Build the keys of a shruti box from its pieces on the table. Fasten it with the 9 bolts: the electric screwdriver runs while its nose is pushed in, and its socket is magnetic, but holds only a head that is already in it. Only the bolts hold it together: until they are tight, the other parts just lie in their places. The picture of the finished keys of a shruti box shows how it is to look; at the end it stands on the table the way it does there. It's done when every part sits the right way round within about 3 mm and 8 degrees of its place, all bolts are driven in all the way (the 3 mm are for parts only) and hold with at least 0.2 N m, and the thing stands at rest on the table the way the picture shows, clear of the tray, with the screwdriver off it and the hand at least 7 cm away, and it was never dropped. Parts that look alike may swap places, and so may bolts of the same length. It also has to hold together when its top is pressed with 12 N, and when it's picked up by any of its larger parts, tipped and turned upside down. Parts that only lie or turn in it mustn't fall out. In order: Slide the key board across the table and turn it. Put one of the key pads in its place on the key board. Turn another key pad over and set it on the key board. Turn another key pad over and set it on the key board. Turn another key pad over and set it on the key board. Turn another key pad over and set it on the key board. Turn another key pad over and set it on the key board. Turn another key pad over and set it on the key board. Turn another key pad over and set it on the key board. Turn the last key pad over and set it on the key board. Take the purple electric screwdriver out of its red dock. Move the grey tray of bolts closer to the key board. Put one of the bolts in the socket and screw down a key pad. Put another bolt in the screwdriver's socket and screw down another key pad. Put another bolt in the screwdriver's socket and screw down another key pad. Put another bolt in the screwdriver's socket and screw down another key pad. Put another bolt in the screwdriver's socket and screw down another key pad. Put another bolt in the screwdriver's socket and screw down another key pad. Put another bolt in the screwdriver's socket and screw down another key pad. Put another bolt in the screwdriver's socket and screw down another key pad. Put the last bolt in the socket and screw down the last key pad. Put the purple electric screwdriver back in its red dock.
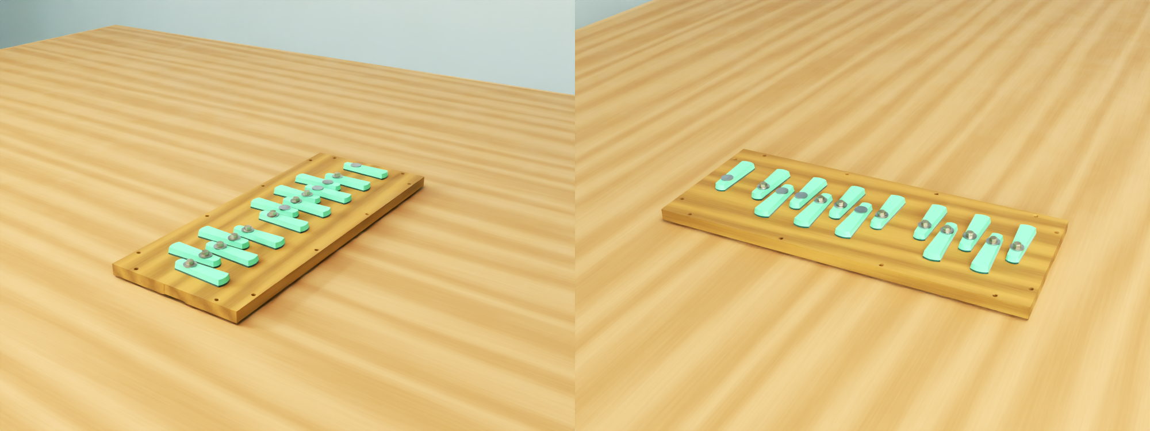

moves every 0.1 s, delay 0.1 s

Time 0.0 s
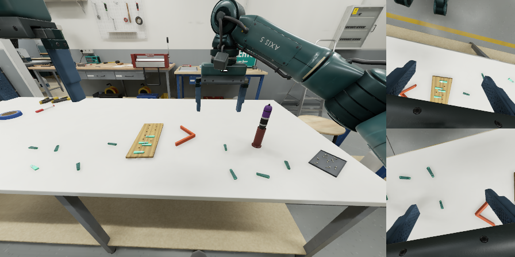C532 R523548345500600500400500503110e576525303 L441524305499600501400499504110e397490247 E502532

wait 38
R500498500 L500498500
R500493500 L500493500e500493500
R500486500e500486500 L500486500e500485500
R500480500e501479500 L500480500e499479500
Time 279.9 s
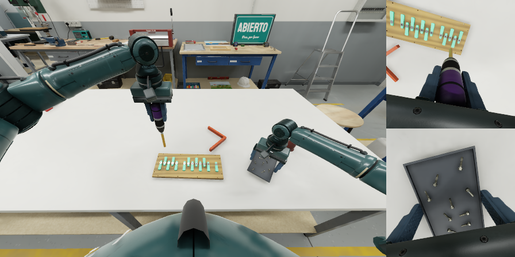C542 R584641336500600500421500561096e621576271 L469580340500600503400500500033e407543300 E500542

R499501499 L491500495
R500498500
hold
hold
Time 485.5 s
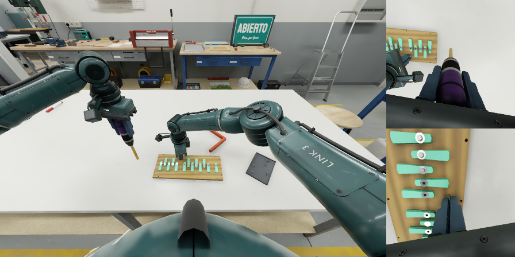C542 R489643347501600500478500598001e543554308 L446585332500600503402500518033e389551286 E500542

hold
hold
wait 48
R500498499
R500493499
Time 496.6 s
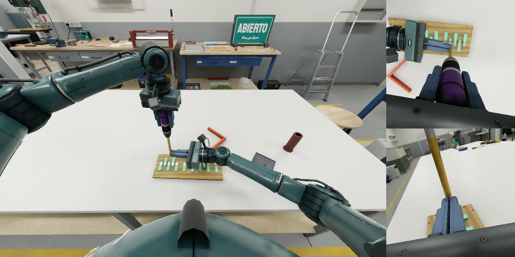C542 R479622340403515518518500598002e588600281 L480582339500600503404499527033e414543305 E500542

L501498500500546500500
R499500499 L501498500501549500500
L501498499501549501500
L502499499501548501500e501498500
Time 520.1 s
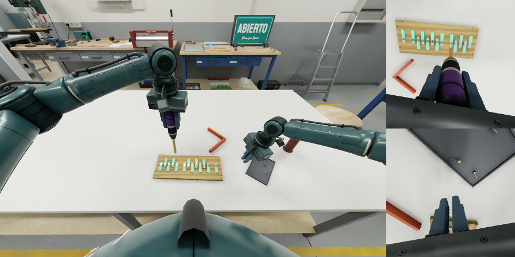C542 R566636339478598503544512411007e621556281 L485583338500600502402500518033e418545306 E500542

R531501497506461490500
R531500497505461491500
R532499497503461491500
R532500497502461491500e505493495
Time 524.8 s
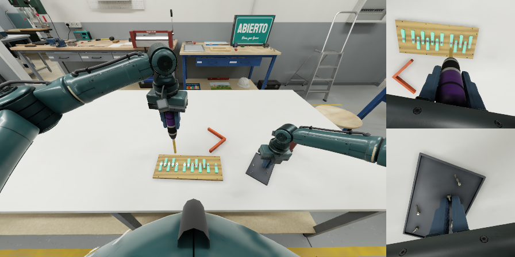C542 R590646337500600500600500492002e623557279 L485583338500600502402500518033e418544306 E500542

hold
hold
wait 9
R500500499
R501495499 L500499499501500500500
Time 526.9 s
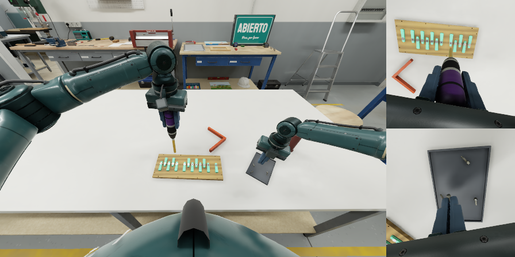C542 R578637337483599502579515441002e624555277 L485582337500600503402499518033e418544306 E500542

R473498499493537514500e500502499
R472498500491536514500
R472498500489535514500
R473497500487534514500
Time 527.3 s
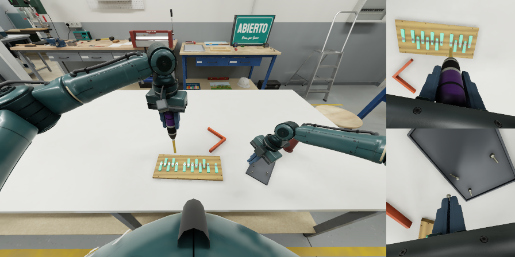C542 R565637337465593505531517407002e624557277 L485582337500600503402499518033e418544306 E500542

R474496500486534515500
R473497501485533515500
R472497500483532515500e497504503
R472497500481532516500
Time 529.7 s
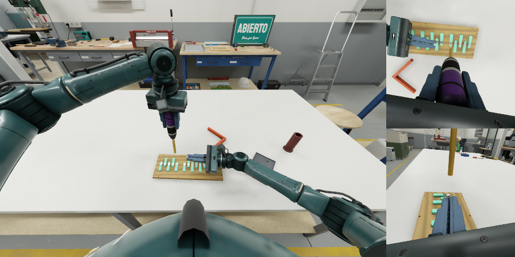C542 R493625337402504517516486598002e593604271 L485582337500600503402499518033e418544306 E500542

R479498500486501507500
R485499501494500503500e485507499
R491501501
R495500500
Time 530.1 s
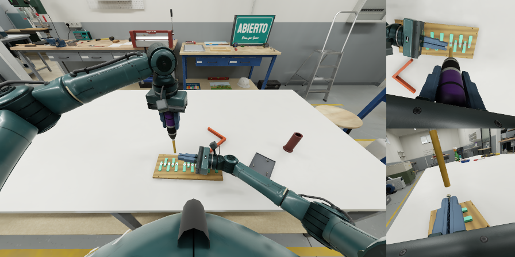C542 R486625337401500517517500599002e586608271 L485582337500600503402499518033e418544306 E500542

R499500500
hold
hold
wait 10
R498499501
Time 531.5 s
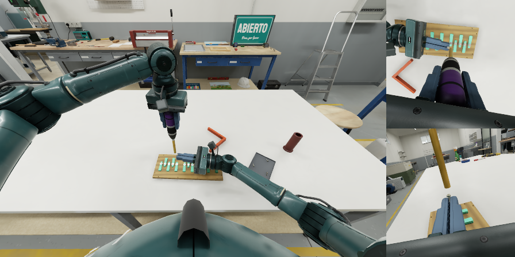C542 R486625337401500517517500599002e586608271 L485582337500600503402499518033e418544306 E500542

R497498501
R497497501
R497496501
R497496500
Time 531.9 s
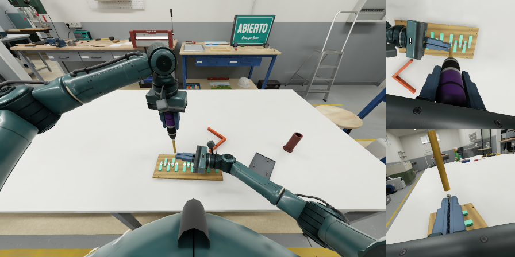C542 R485624338401500517517500599002e586608272 L485582337500600503402499518033e418544306 E500542

R497496500
R498496500
R499497500
R499498500
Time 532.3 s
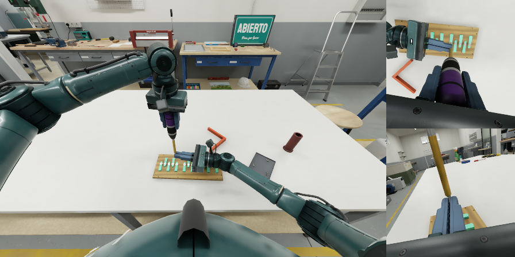C542 R484623338401500517517500599002e586607273 L485582337500600503402500518033e418544306 E500542

hold
R498499500
R497499500500500500500
R498499500499500494500
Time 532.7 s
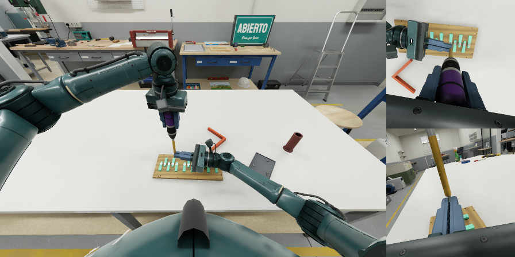C542 R483623338402500517517500598002e585607273 L485582337499600503402499518033e418544306 E500542

R501499499498500488500
R503499500498500490500
R503500500499500495500 L501500500500502498500
R502500499499500498500 L501500500500519499500
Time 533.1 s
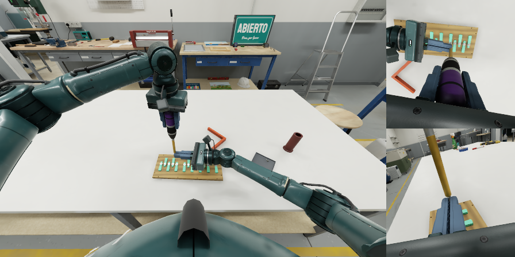C542 R484623338403514517517500598002e591601278 L485582337500600503402499519033e418544306 E500542

L501500499500538500500e499498500
R500499500 L501500499500547501500
L501500500500549501500
L500500500499549501500
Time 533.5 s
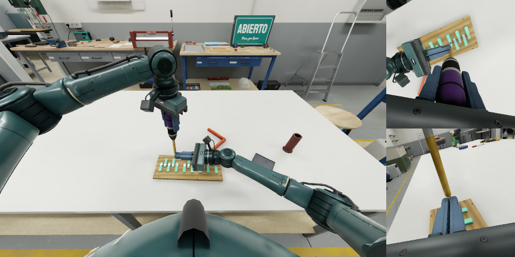C542 R484624338403515517517500598002e591601278 L485584337500600503434498575033e418545306 E500542

L500499499500545500500
L500499499500512500500
R500500500 L500499501500473500500e500497500
Re502503502 L500499501500454499500
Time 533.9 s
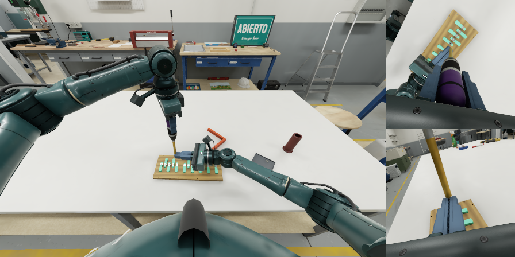C542 R484624338403515517517500598001e591601278 L485584337500600503439498580033e418545306 E500542

L499499501500453499500e499499499
Re501501501 L499499501500470499500
Le499498500
hold
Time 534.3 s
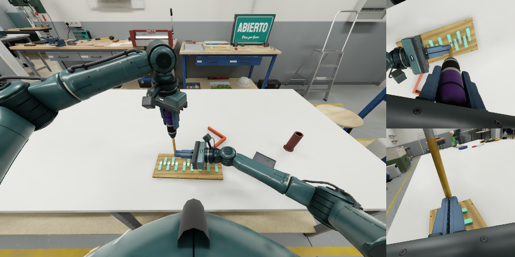C542 R484623338403515517518500598002e592600278 L485582338501600503415499553033e417544306 E500542

hold
hold
hold
hold
hold
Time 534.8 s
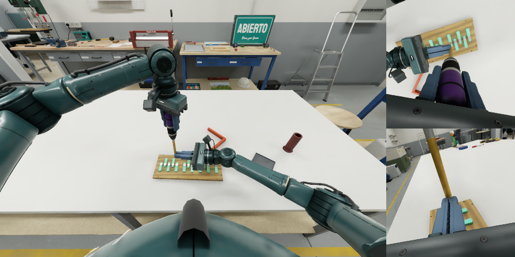C542 R484623338403515517518500598002e591601278 L485583337500600503415499553033e418544306 E500542

hold
R500500500500500500514
R500500500500500500507
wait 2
R501500500
R504501499
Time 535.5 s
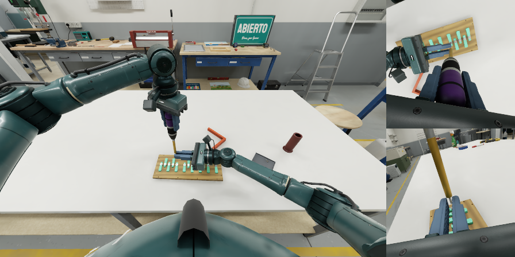C542 R484623338403515517518500598007e591601278 L485583338501600503415499553033e417544306 E500542

R506503498500500498500
R506509495499500493500
R503516492498500487500
R497523489497500482500
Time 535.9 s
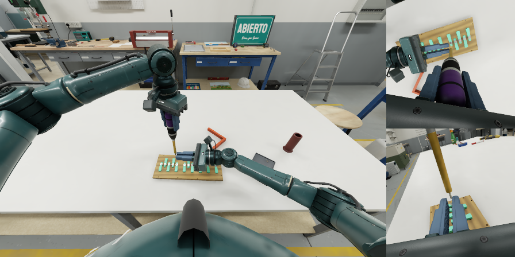C542 R486626336404523517518500598007e595596280 L485583338501600503415499553033e417544306 E500542

R493526489496500479500 L500500500500499500500
R493524491496500482500e493463535 L500503500500496500500
R495519494498500488500 L500508500500493500500
R497514496499500493500 L500515500500489500500
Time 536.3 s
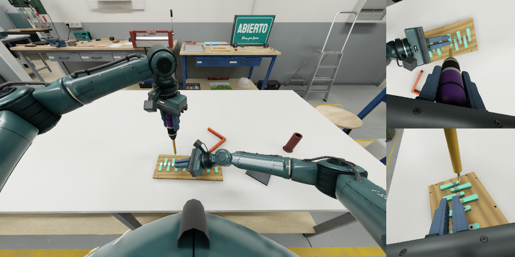C542 R483637332414549515518500598007e593581294 L485584338500600503412499548033e418545306 E500542

R497509499 L499520500500485500500
R498507500 L499523499499483500500
R499504499 L499522499499483499500
L500520500500487499500
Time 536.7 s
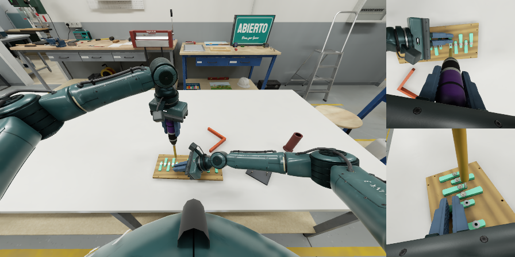C542 R482640332415551515518499598007e591581295 L485594338501600502403500525033e416551306 E500542

R500503499 L500516500500492500500
L500509500
L500504500500499500500
hold
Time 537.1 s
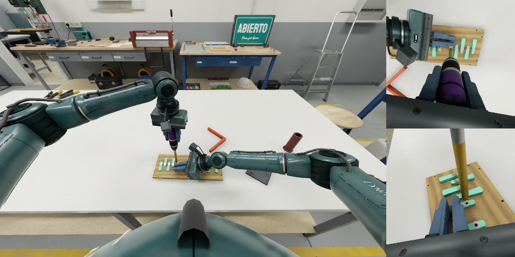C542 R482640332415551516518499598007e591581295 L485599338501600502402500518033e416553305 E500542

hold
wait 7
L500500501
L499501501
L499502501
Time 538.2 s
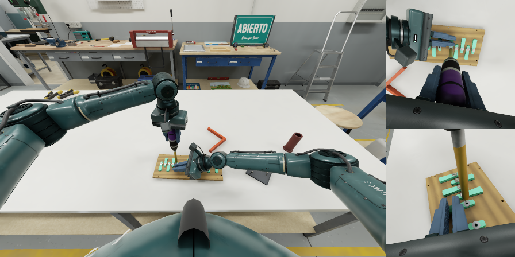C542 R482640332415551516518499598007e591581295 L485600338501600502402500518033e416553305 E500542

L499502501
L499502501
L500502501
L500502500
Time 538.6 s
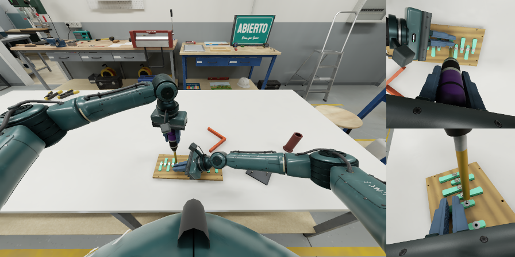C542 R482640332415551516518499598007e591581295 L484601338501600502402500518033e416554305 E500542

hold
L500501499
hold
L501500499
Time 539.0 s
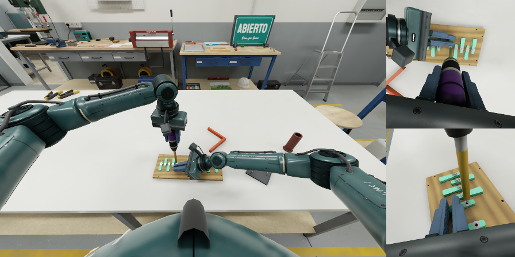C542 R482640332415551516518499598007e591581295 L484601338500600503402500518033e416554305 E500542

L501500500
L501500501
hold
L500499500
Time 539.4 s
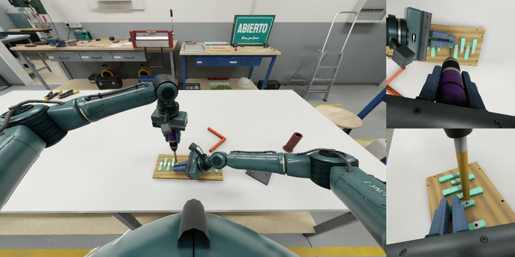C542 R482640332415551516518499598007e591581295 L484601338500600502402500518033e416554305 E500542

hold
hold
L500500500
hold
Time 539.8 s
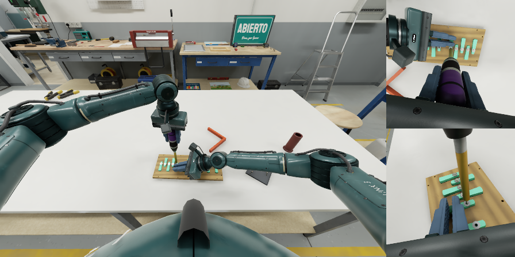C542 R482640332415551515518499598007e591581295 L484601338501600502402500518033e416554305 E500542

hold
L500500501
hold
L500500500
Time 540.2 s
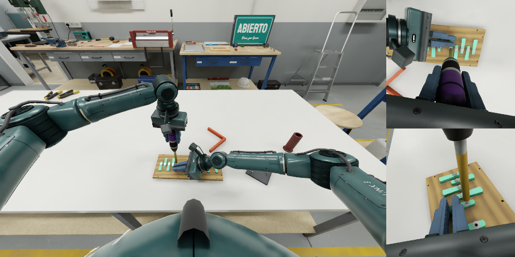C542 R482640332415551516518499598007e591581295 L484601338501600502402500518033e416554305 E500542

L500500500
hold
L499500501
hold
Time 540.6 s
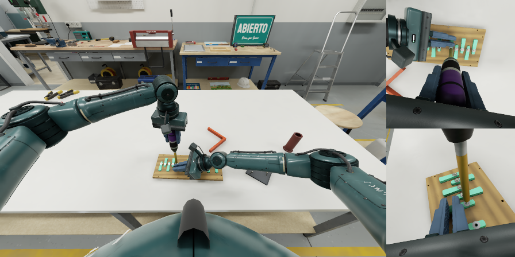C542 R482640332415551516518499598007e591581295 L484602338501600502402500518033e416554305 E500542

L500500500
hold
L500500500
hold
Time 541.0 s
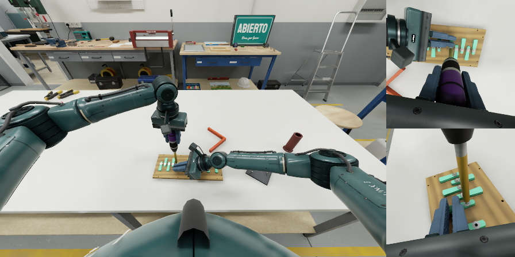C542 R482640332415551516518499598007e591581295 L484602338501600502402500518033e416555305 E500542

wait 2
L500500501
hold
L500500500
hold
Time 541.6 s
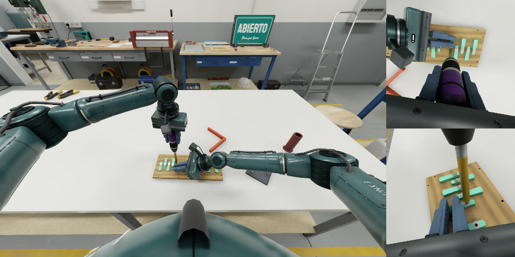C542 R482640332415551516518499598007e591581295 L484602338501600502402500518033e416555305 E500542

hold
hold
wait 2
Le516557493
hold
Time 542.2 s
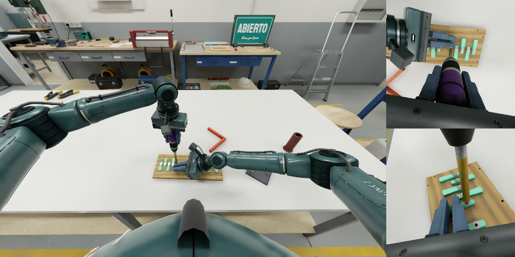C542 R482639332415551516518499598007e591581295 L485602338500600502402500519032e418562305 E500542

hold
hold
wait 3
L500500501
hold
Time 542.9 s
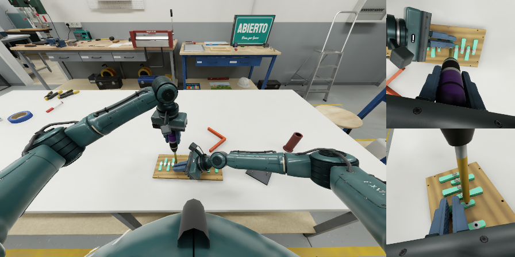C542 R482639332415551516518499598007e592581295 L484602338501600502402500517033e420569303 E500542

hold
L500500500
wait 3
L499500500
hold
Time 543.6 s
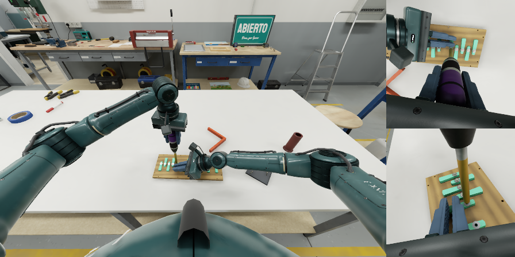C542 R482639332415551516518499598007e591581295 L484603338501600502402500517033e420569303 E500542

L500500501
L500501501
hold
L500500500
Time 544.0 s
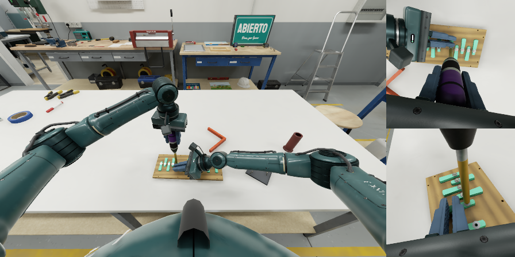C542 R482639332415551516518499598007e591581295 L484603338501600502402500518033e420569303 E500542

hold
hold
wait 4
Le508517496
hold
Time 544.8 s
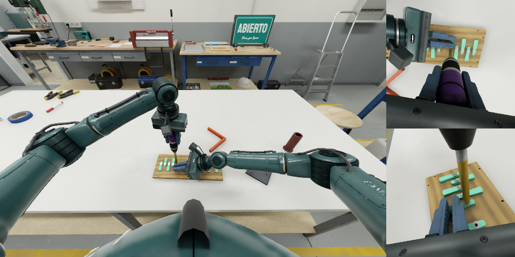C542 R482639332415551516518499598007e591581295 L484603338501600502402500517032e422572302 E500542

hold
hold
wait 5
L499501501
L499503501
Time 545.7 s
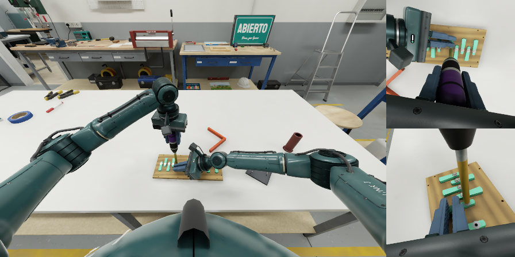C542 R482640332415551516518499598007e591581295 L484603338501600502402501517033e422574302 E500542

hold
L500504500
hold
L500504501
